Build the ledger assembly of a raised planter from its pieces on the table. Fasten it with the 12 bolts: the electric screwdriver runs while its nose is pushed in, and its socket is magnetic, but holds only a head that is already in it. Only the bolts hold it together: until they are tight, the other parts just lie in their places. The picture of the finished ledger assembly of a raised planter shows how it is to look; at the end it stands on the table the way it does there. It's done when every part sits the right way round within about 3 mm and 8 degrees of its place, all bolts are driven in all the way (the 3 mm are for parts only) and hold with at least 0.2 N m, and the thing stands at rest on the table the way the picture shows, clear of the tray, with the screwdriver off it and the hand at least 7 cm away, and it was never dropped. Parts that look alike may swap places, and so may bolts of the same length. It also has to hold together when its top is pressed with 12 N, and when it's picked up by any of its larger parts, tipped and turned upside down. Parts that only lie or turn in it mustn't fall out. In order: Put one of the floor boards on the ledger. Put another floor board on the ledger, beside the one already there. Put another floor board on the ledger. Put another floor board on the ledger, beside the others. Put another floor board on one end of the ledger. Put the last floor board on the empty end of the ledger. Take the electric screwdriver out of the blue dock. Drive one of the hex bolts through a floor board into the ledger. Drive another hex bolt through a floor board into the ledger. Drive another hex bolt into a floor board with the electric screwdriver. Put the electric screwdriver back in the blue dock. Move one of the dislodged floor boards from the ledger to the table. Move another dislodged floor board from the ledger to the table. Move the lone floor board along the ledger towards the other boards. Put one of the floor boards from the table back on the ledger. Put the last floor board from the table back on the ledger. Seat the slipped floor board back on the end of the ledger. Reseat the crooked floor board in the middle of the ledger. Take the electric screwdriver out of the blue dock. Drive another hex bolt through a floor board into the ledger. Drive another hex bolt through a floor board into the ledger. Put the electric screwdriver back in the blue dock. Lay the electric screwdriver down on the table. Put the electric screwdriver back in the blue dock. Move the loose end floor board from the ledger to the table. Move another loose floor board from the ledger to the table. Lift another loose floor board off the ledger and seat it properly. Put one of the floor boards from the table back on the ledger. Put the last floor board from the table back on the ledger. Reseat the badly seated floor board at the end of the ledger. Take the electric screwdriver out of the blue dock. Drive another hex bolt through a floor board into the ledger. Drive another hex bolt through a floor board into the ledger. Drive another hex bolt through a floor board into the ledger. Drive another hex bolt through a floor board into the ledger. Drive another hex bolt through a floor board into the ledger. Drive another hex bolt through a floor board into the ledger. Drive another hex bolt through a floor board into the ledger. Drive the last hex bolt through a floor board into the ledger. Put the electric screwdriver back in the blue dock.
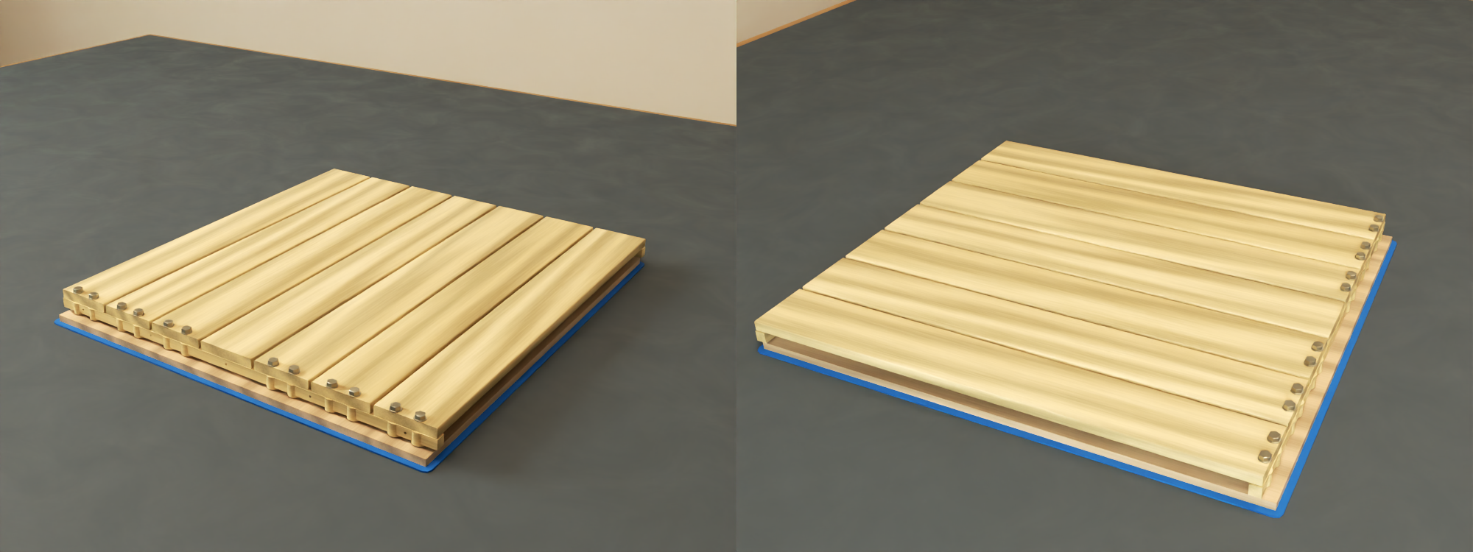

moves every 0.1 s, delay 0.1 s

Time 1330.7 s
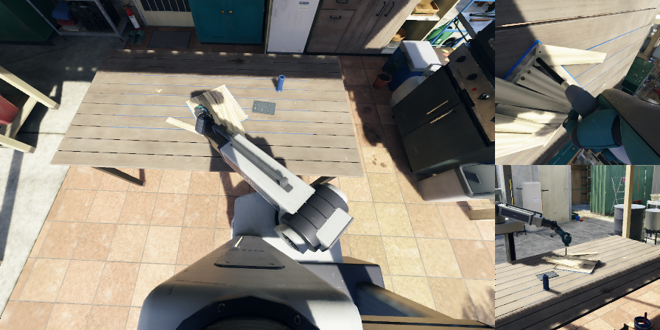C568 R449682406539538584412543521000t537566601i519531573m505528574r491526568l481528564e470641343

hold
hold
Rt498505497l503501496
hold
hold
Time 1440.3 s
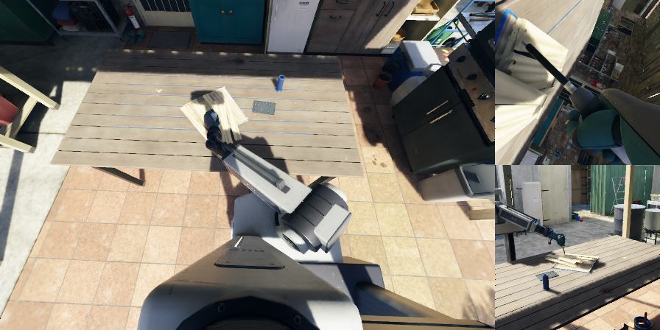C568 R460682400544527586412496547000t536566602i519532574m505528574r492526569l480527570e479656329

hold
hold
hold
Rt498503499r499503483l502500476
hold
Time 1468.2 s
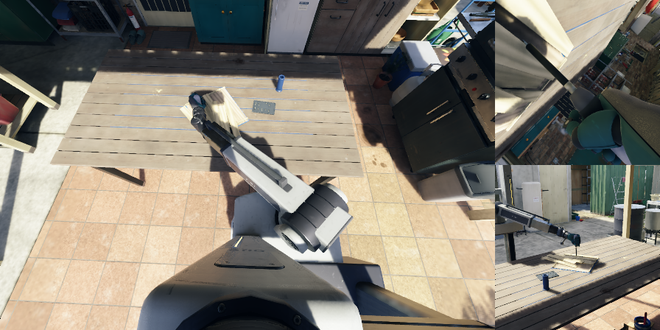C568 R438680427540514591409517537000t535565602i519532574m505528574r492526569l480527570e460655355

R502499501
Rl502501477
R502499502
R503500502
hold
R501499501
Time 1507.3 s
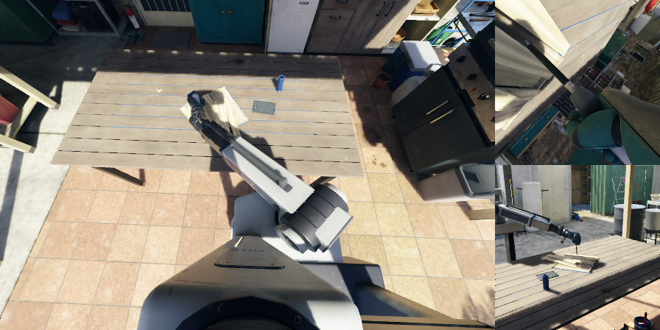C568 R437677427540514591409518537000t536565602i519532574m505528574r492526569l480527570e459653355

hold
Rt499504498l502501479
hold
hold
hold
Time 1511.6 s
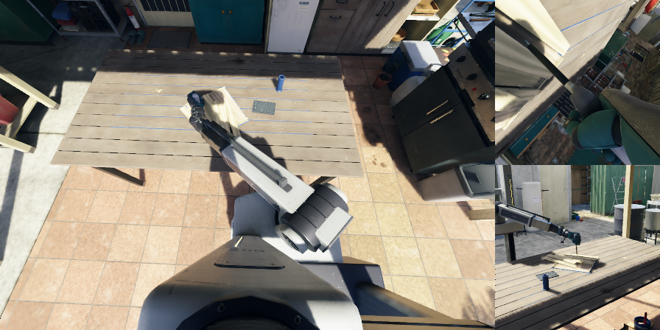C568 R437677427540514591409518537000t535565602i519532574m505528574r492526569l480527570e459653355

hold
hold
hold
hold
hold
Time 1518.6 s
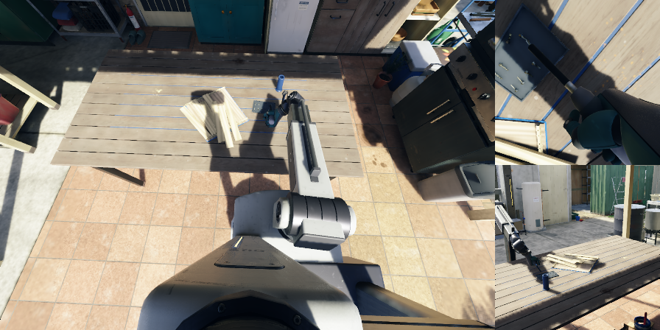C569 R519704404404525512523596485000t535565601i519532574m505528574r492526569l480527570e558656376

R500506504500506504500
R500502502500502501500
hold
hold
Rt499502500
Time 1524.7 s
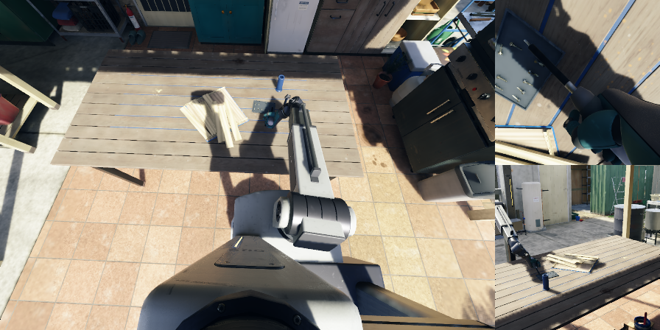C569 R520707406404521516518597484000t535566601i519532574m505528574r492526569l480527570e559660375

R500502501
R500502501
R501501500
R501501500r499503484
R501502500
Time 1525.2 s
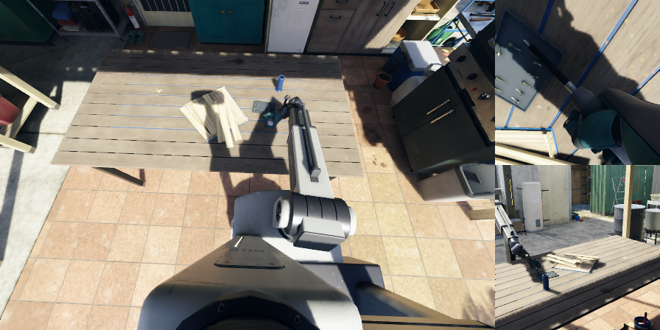C569 R520708406404521516518597484000t535566601i519532574m505528574r492526569l480527570e559661376

R500502500
R500502500
R501502501
R501502501r500503484
R501501500l503501479
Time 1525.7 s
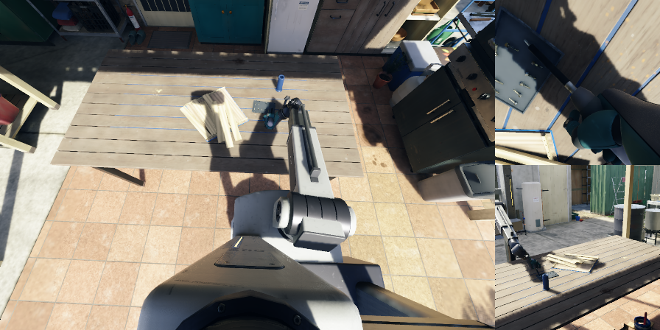C569 R520710406404521516518597484000t535566601i519532574m505528574r491526569l480527570e559662376

R501501500
R500502500t498502499
R500502501
R500502501
R501502501
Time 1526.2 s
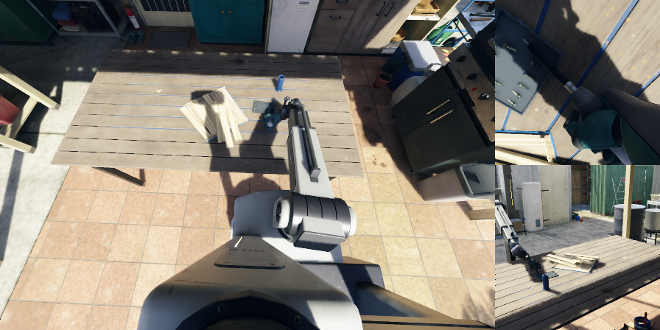C569 R520711406404521517519597485000t535565602i519532574m505528574r492526569l480527570e559663376

R501503501l502501479
R501503501t499503499
R500500500500500500500
R500499500499500500500
hold
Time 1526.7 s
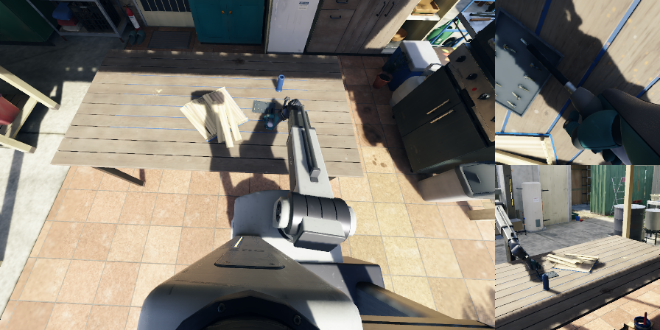C569 R520711406404522517519597486000t535565602i519532574m505528574r492526569l480527570e558663375

hold
Rt499504498
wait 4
Rt499504497
hold
R501500501498500501500
hold
hold
hold
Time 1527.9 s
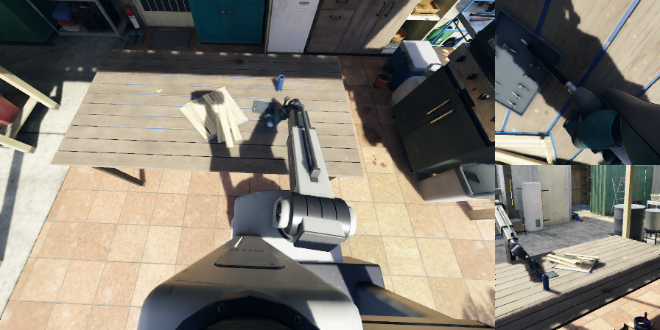C569 R520711406404522517519597485000t536565602i519532574m505528574r492526569l480527570e559663376

hold
Rt498504498
Rl503501479
hold
hold
hold
hold
hold
Rl502501479
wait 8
Rt499503498
hold
hold
hold
hold
hold
hold
hold
Rt499504498r500503484l503501479
hold
hold
hold
hold
hold
Rl502501479
R500503500
R500504500
hold
hold
hold
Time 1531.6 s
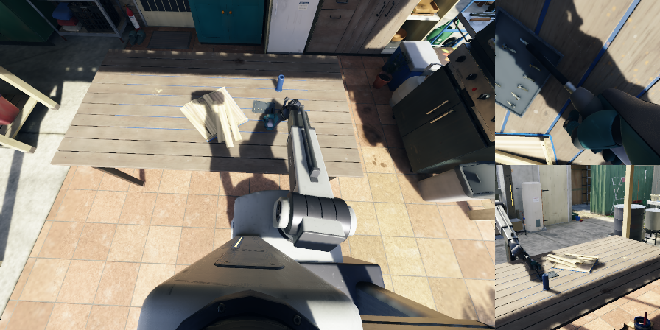C569 R520712406404522517520597486000t536565602i519532574m505528574r492526569l480527570e558663375

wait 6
R501502500
R501503500
hold
hold
hold
hold
Rt498505497
hold
hold
hold
Rt499505497
R500502500
R500502499
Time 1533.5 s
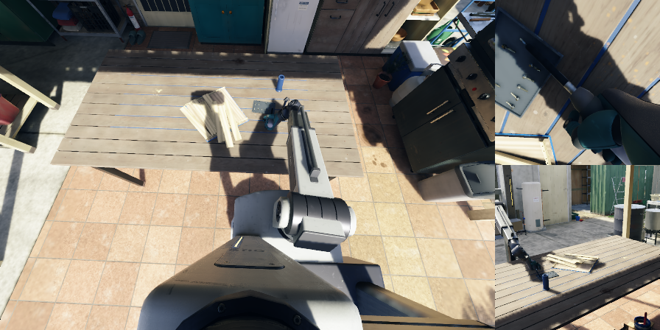C569 R520712406404522517520597486000t536565602i519532574m505528574r492526569l480527570e558664375

R500502499l503501478
R500502500
hold
Rt499506496
hold
Rl502501478
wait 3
R500502500t498506497
R500503500r499503483
Rl502500478
R500503500
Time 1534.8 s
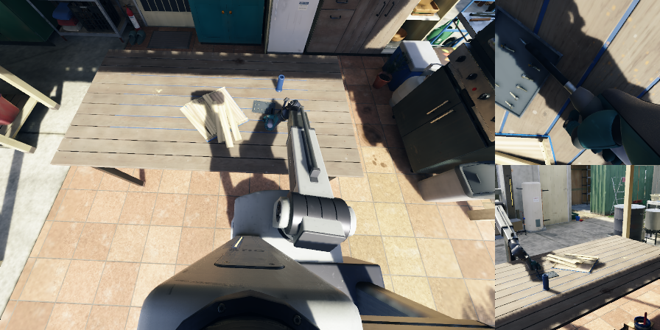C569 R520713406404522517520597487000t536565602i519532574m505528574r492526569l480527570e558664375

hold
hold
hold
hold
hold
Rr500503483
hold
Rt499507496l503501478
hold
R500502499
Rt498507495
hold
hold
hold
hold
Rl502500478
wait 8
Rl502501477
hold
hold
hold
hold
hold
hold
hold
Rl503501477
Rt499506496
hold
hold
hold
Rl502500477
hold
hold
hold
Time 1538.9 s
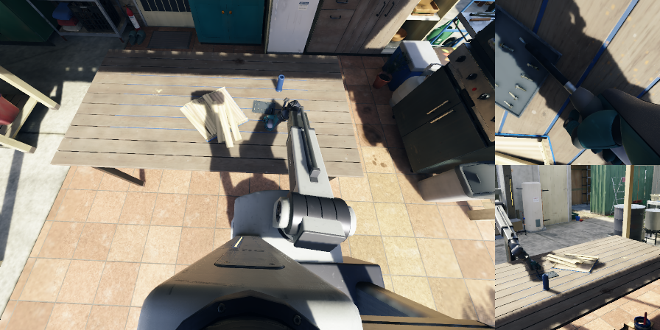C569 R520713405404522517520597487000t536565602i519532574m505528574r492526569l480527570e558664374

hold
hold
Rt498507496
hold
hold
hold
hold
hold
Rr500503483
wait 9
Rl503501476
hold
hold
hold
hold
hold
hold
hold
Rl502500477
hold
hold
hold
hold
hold
hold
hold
hold
R501500500
R501498500
R500497501
R500497501l503501476
hold
R501500500498500501500t499505497r499503483
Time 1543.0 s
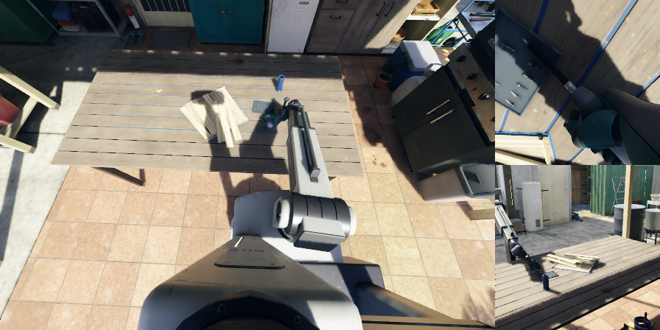C569 R520711405404522517520597486000t535567601i519532574m505528574r492526569l480527570e558663375

hold
hold
hold
Rt498504498l502500477
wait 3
R500499501t498504498
R500498500
Rr500503483l503501477
R500499500
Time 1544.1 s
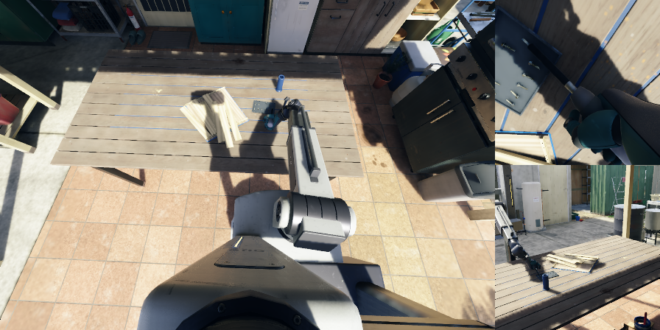C569 R520711405404522517519597485000t535566602i519532574m505528574r491526569l480527569e559663374

Rt498503498
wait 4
Rt499503498
hold
hold
hold
R501499501
hold
R501499500t498502499
R500499500
hold
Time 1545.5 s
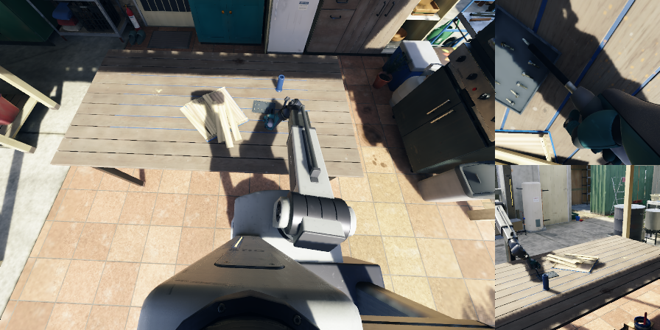C569 R520710405404521517519597484000t535566602i519532574m505528574r492526569l480527569e559662375

Rl502501478
R501499501
Rt499502499
hold
hold
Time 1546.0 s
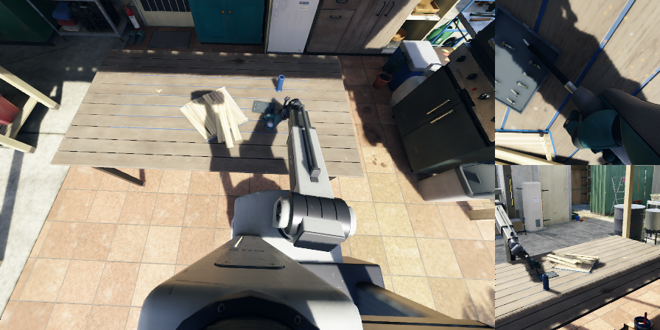C569 R520710405404521517519597484000t535565602i519532574m505528574r492526569l480527570e559662375

hold
hold
hold
hold
hold
hold
hold
hold
hold
Rr499503484l503501478
hold
hold
hold
hold
hold
Rr500503484
hold
Rl502501478
hold
hold
hold
hold
hold
hold
hold
Rl503501478
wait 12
Rl502501479
R500498500
R500496501
R501494501
R501494500
R501495499
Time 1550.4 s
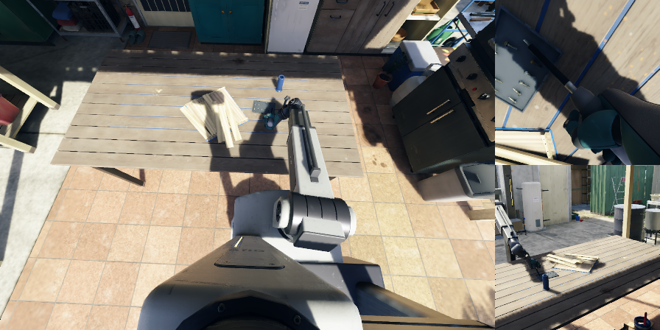C569 R520708405404521517519597484000t535565602i519532574m505528574r492526569l480527570e559660375

hold
hold
hold
hold
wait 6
Rl503501479
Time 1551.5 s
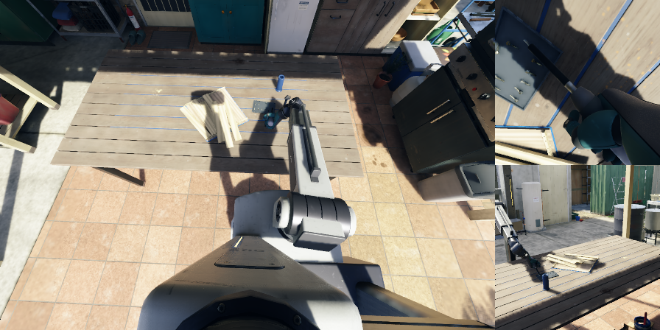C569 R520707405404521517518597484000t535565602i519532574m505528574r492526569l480527570e559660374

hold
hold
hold
hold
hold
hold
hold
hold
hold
Rl502501479
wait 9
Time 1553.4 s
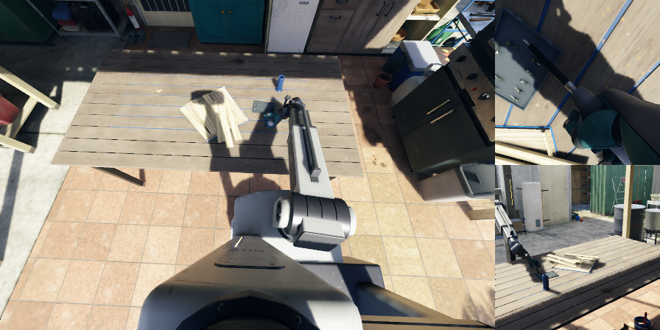C569 R520707405404521517518597484000t535565602i519532574m505528574r492526569l480527570e559660374

hold
hold
Rl503501479
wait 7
Rl502501479
hold
hold
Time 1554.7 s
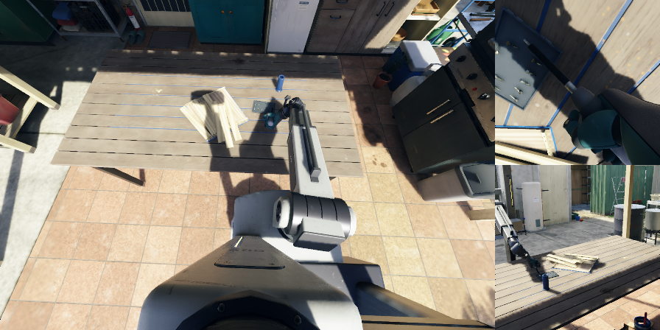C569 R520707405404521517518597484000t535565602i519532574m505528574r492526569l480527570e559660374

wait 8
Rl503501479
hold
hold
hold
hold
hold
hold
R501501500
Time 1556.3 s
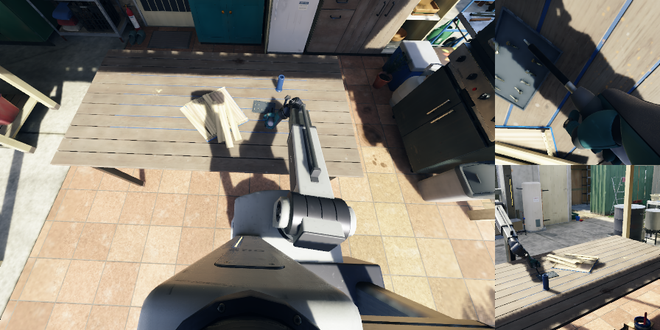C569 R520707405404521517518597484000t535565602i519532574m505528574r492526569l480527570e559660374

hold
R500501501l502501479
hold
R501501501
hold
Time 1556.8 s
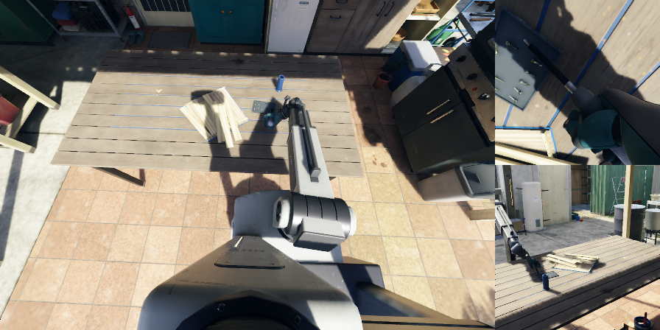C569 R520708405404521517518597484000t535565602i519532574m505528574r492526569l480527570e559661375

R501501500
R500501500
hold
hold
R501500500
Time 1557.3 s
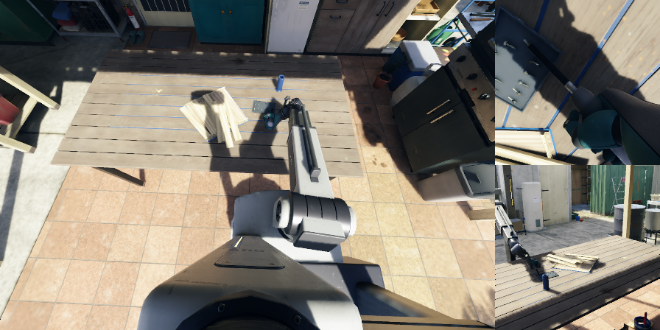C569 R520709405404521517518597484000t535565602i519532574m505528574r492526569l480527570e559661375

R501501500
Rr499503485
R501501501t499502499
R501501501
R500501501
R500501500r500503485
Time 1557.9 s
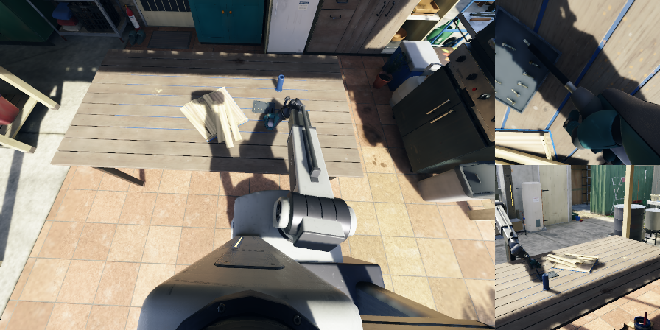C569 R520710405404521517518597484000t536565602i519532574m505528574r491526569l480527570e559662375

R500502500
hold
R500501501
R501502500l503501479
hold
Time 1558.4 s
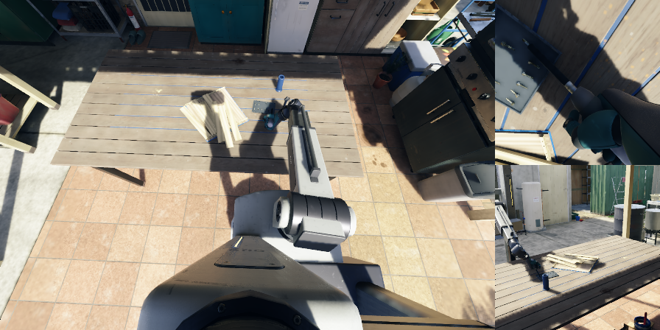C569 R519710405404521517519597484000t536565602i519532574m505528574r492526569l480527570e559663375

hold
R501501501
R501502501
hold
R500500501500500500500
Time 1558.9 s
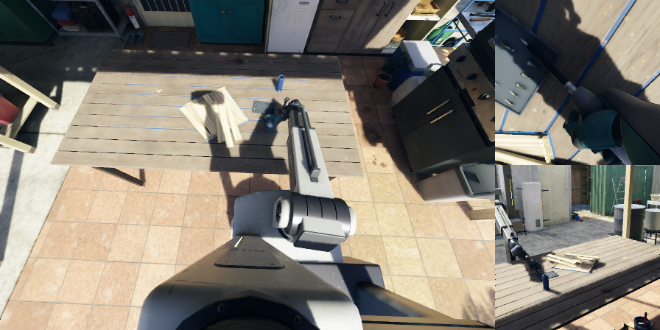C569 R520711405404521517519597485000t536565602i519532574m505528574r492526569l480527570e559663375

R500500501499500500500
Rl502501480
hold
Rt499503498
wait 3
Rr500503484l503501479
R501500500t499503498
R502500500t499504498
R503500500
hold
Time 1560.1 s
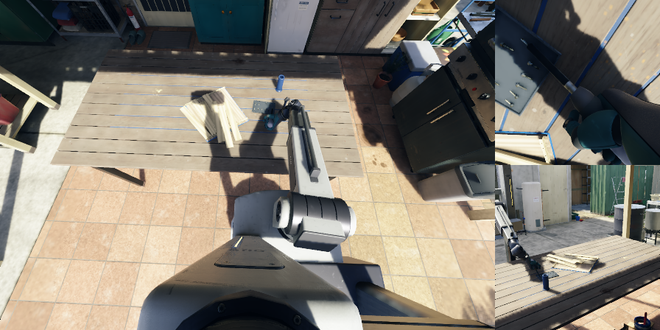C569 R520711405404522517519597485000t536565602i519532574m505528574r492526569l480527570e559663374

R502500500l502501479
hold
hold
hold
hold
Rt498504498
hold
hold
hold
hold
hold
hold
hold
hold
Rr499503484
hold
hold
Rt499503498
hold
Rr500503484
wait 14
Rl503501478
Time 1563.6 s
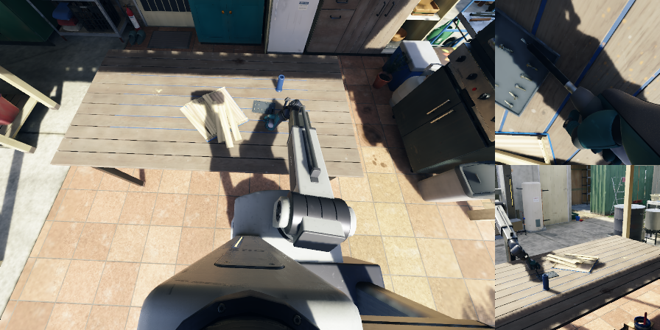C569 R520711405404522517519597485000t535565602i519532574m505528574r492526569l480527570e559663374

hold
hold
hold
hold
Rt498504498l502501478
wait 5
R501499501
R501497501
R501495500
R500494500
R500492502497500501500t499503499
R500488504493500501500
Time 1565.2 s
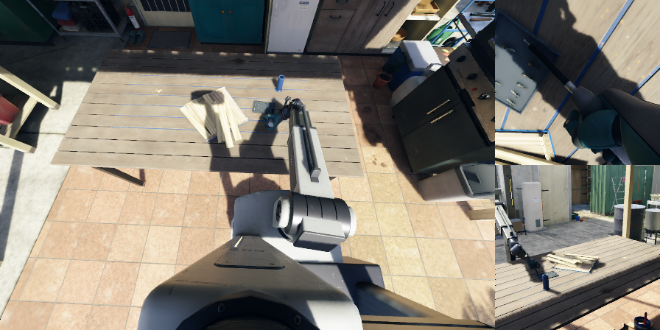C569 R520708405404521516518597482000t535566602i519532574m505528574r492526569l480527570e559661375

R500486506490500501500
R500486507489500502500
R500486508488500502500
R500487508488499502500
R500487509488499502500t498503498
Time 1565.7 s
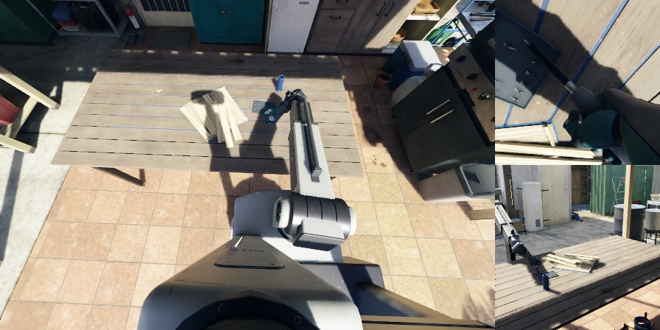C569 R520701408403521512515592463000t536565602i519532574m505528574r492526569l480527570e560656386

R501488510489499502500
R501490508491500501500
R501494505495500500500
hold
hold
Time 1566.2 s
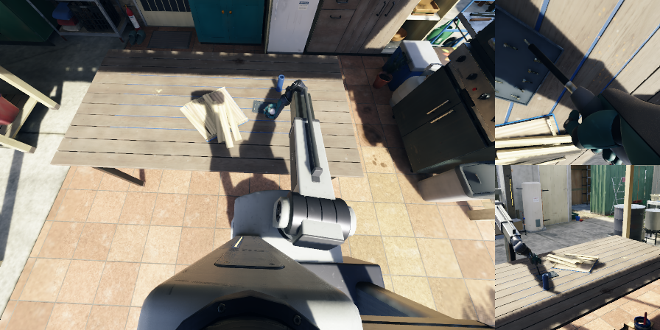C569 R520697411403520509514586451000t535566602i519532574m505528574r492526569l480527570e561654393

hold
hold
R500500500500500500500
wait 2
R501499500
Rt499502498
hold
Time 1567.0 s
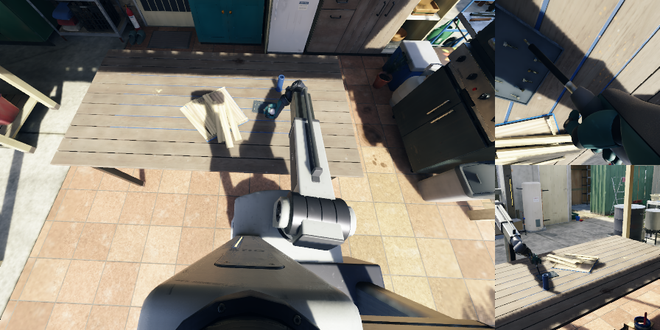C569 R520697411402520509513586451000t536566601i519532574m505528574r492526569l480527570e561654393

hold
Rl503501478
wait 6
R501500500l502501478
R501501500
R501501500
R501501500t499502499
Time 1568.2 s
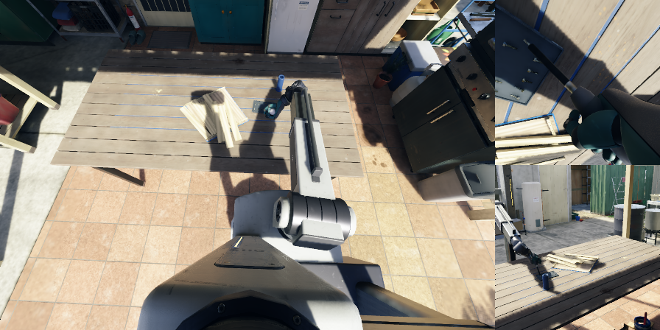C569 R520697411402520509513586451000t536566601i519532574m505528574r492526569l480527570e562654393

R501502500
hold
R501501500t498502500
R501502500
hold
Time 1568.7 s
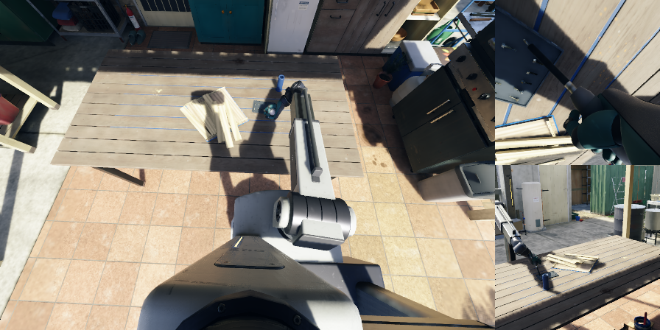C569 R520698411402520509513587452000t535565602i519532574m505528574r492526569l480527570e562655393

R501501501
R501501501
R501502500
hold
R501502500t499503498
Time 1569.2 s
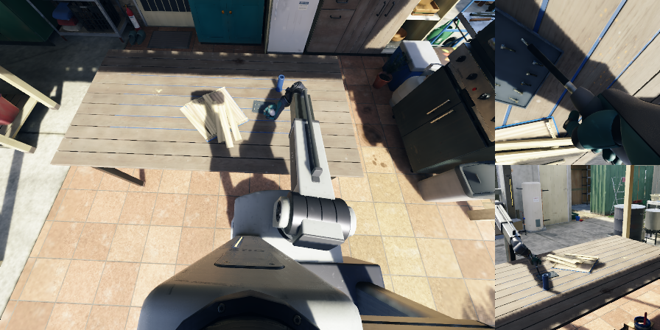C569 R521699411402520509514587452000t535565602i519532574m505528574r492526569l480527570e562656393

hold
R501500500500500500500
R500499501500500500500
hold
hold
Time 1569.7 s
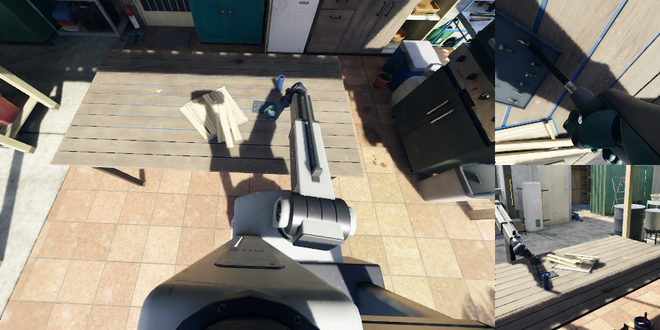C569 R521700411402520509513587452000t536565602i519532574m505528574r492526569l480527570e562656393

hold
hold
hold
Rt499503498
hold
Rl503501478
hold
hold
hold
hold
hold
hold
hold
Rl502501478
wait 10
Rt498503499
hold
hold
hold
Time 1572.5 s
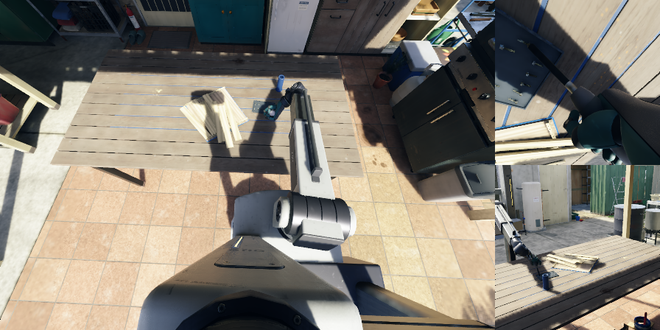C569 R521700411402520509513587452000t535565602i519532574m505528574r492526569l480527570e562656393

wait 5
Rt499503498
hold
hold
hold
Rr499503483
Rt498502498
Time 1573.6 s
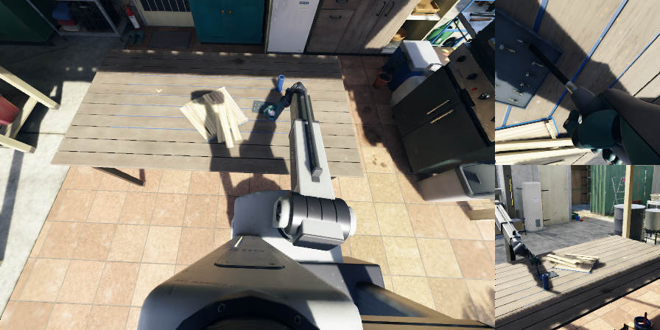C569 R521700411402520509513587452000t536565602i519532574m505528574r492526569l480527570e562656393

R500499499
R500499498
R500499497
R501498497
R502495499t499502499
